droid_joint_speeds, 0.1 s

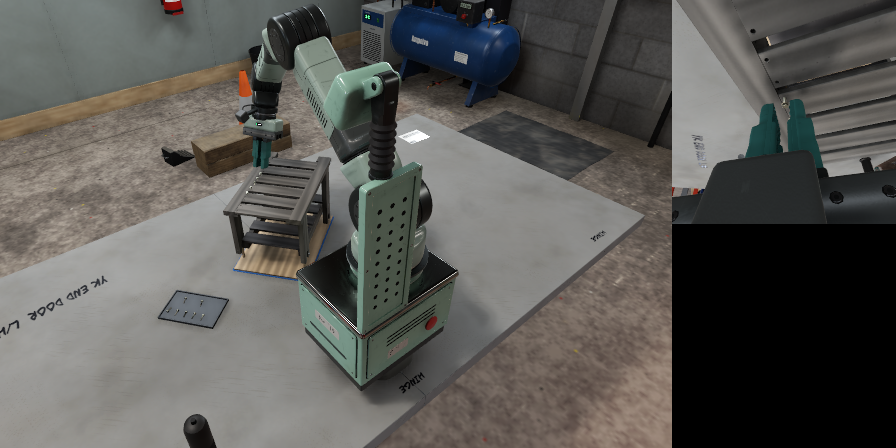R joints 0 43 -13 86 26 66 35, 511 -40 1000, -15 29 -94, -86 -52 -2, 12. Camera -491 473 1644, 63 -48 -61, -62 -79 -2

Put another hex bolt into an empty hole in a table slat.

[-0.42, -0.33, -0.03, 0.38, -0.08, -0.29, 0.35, 0.88]
